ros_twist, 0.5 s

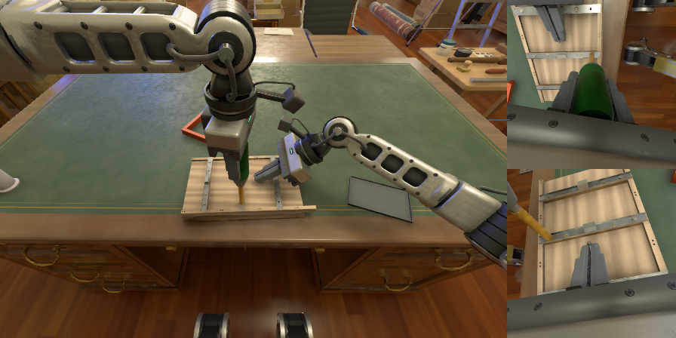R 439 -18 52, -3 76 -65, 100 4 1, 2. L 373 29 172, 0 0 -100, -98 21 0, 37. Base. Head 0 50. Camera 117 0 465, 64 0 -77, 0 -100 0

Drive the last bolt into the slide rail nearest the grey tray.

right_twist: {linear: {x: 0.002, y: 0.002, z: -0.016}, angular: {x: 0.00, y: 0.00, z: 0.00}}
right_gripper: {position: 0.000}
left_twist: {linear: {x: 0.000, y: 0.000, z: 0.009}, angular: {x: 0.00, y: 0.00, z: 0.00}}
left_gripper: {position: 0.000}
cmd_vel: {linear: {x: 0.000, y: 0.000}, angular: {z: 0.000}}
head: {pan: 0.00, tilt: 0.00}
